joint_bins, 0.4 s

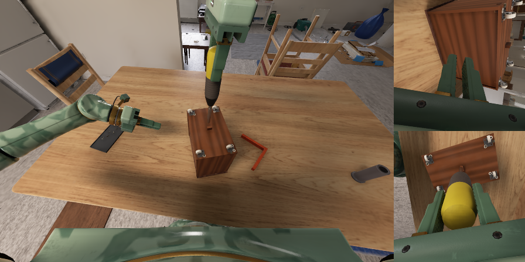R joints 126 20 -88 93 -101 116 -61, 438 -37 407, -1 9 -100, 99 13 0, 37. L joints 57 59 -63 103 -74 59 -15, 471 156 163, 6 -86 -51, -30 -50 81, 10. Torso joints 297. Base. Head 0 54. Camera 156 0 563, 59 0 -81, 0 -100 0

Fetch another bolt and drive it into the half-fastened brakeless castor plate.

128 128 128 128 128 128 128 0 146 137 111 117 106 148 207 20 128 128 128 128 128 128
